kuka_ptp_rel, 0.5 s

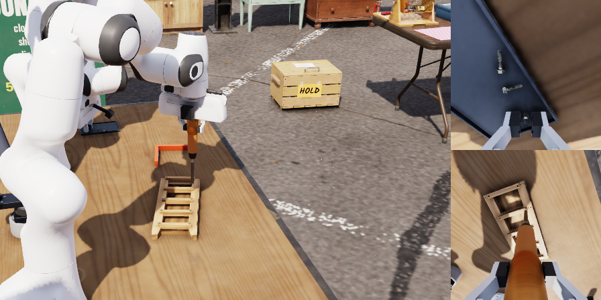R joints 26 15 20 115 -6 51 -7, 485 62 238, 0 1 -100, 83 -56 0, 34. L joints -37 18 -9 161 62 3 44, 212 639 21, 0 0 -100, -47 -88 0, 11. Camera 111 -1511 940, 26 86 -43, 96 -28 2

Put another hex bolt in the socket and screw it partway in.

R: PTP_REL {A1 0.04, A2 0.34, A3 -0.06, A4 0.24, A5 -0.18, A6 -0.56, A7 0.11}
R: GRIP(0.0)
L: PTP_REL {A1 -1.60, A2 0.99, A3 1.82, A4 -0.73, A5 2.20, A6 -0.54, A7 -2.01}
